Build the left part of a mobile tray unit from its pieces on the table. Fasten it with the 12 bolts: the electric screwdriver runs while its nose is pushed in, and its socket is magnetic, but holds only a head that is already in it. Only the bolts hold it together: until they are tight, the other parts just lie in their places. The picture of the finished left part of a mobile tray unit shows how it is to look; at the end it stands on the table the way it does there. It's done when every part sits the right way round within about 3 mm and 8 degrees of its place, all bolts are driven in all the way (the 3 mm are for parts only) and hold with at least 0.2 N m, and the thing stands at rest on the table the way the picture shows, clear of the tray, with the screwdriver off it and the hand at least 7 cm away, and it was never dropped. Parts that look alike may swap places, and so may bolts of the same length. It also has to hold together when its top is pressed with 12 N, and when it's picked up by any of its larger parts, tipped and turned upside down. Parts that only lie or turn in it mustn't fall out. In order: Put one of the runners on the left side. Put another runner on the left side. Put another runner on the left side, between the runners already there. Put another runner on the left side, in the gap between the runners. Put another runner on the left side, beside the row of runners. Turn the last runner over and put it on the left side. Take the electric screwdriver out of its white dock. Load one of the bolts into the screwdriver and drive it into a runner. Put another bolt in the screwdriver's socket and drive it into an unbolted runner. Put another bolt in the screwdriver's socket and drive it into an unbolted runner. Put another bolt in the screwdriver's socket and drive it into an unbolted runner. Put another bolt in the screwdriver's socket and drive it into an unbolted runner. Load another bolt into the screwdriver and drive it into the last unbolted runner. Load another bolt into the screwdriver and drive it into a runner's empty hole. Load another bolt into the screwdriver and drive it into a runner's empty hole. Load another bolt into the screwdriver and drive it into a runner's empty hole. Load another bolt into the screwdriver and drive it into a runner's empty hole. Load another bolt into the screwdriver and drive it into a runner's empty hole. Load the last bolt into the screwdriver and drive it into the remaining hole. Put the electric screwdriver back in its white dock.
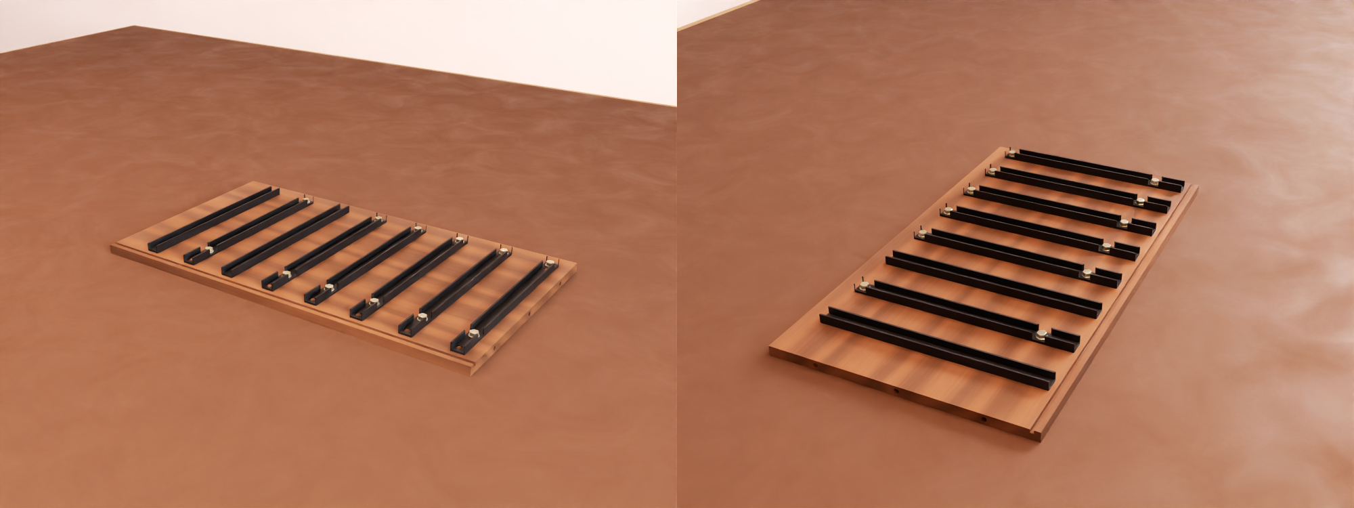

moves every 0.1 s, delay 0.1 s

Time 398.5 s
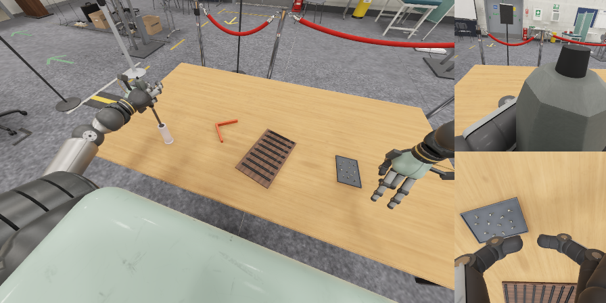C555 R635625304499600500450500413016t500482629i523603629m500516630r477602629e638530234 L427588390542500591591500458000t500501638i523533551m500518579r477533550e376603253 E520555

L500489499m500492441
Lm500494443
Lt500479490m500490442
Lm500491444
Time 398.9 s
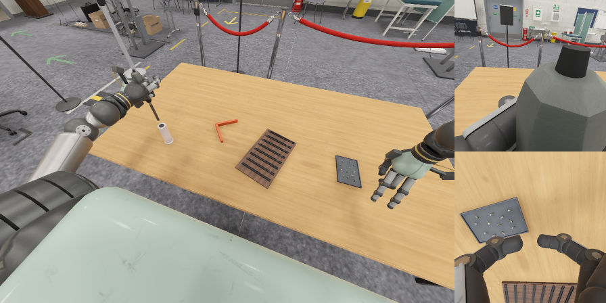C555 R635625304500600500450500413016t500482629i523603629m500516630r477602629e638530234 L427582390542500591591500458000t500501639i523533551m500518579r477533550e375601254 E520555

Lm500489442
Lm500491444
L500498499m500492442
Lm500489442
Lt500480490m500490443
Lm500492441
Lm500493443
Lm500490442
Lm500491444
Lm500489442
Lm500491444
Lm500492442
Lt500481491m500489442
Lm500490443
Lm500492441
Lm500493443
Lm500490442
Lm500491444
Lm500489442
Lt500482492m500491444
Lm500492442
Lm500489442
Lm500490443
Lm500492441
Lm500493443
Lt500482492m500490442
Lm500491444
Lm500489442
Lm500491444
Lm500492442
Lm500489442
Lm500490443
Lt500482493m500492441
Lm500493443
Lm500490442
Lm500491444
Lm500489442
Lm500491444
Lm500492442
L500496499t500481491m500489442
L500491499m500490443
L500487498m500492441
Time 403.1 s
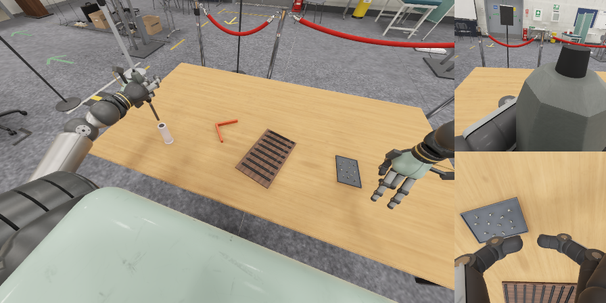C555 R635625304500600500450500413016t500482629i523603629m500516630r477602629e638530234 L427581390542500591591500458000t500503640i523533551m500518579r477533550e375601254 E520555

L501487498t500481491m500493443
L501491499m500490442
L500495499m500491444
Lm500489442
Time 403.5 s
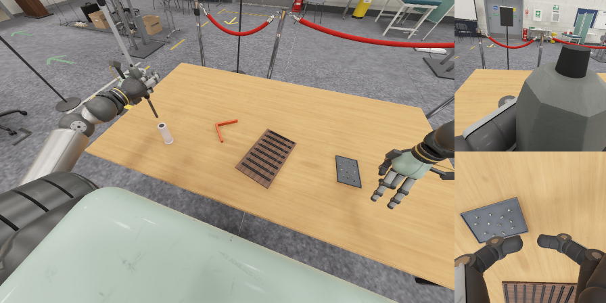C555 R635625304500600500450500413016t500482629i523603629m500516630r477602629e638530234 L427577390542500591591500458000t500502639i523533551m500518579r477533550e374600255 E520555

Lm500491444
Lm500492442
Lm500489442
Lm500490443
Lm500492441 B500497500
Lm500493443 B502489500
Lm500490442 B504478500
